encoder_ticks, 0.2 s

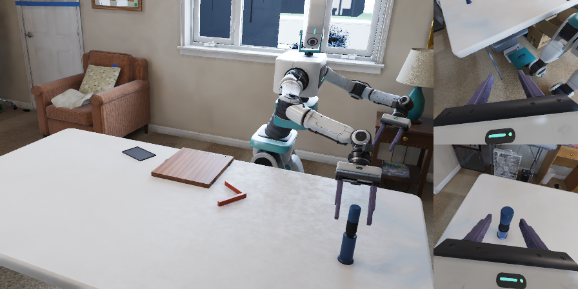R joints 57 84 -64 63 -137 66 79, 379 -866 149, 5 -74 -67, -100 -6 0, 80. L joints 63 22 -66 70 -74 79 -75, 473 -22 83, -29 -66 -69, -91 41 0, 70. Torso joints 322. Base. Camera 352 -1941 767, -33 87 -37, 93 37 3
2691,3000,1318,2766,486,2798,2946,80,2761,2294,1295,2848,1206,2945,1196,70,322,0,0,2048

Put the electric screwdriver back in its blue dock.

2699,3031,1330,2852,485,2857,2969,80,2761,2294,1295,2848,1205,2945,1196,70,322,0,0,2048
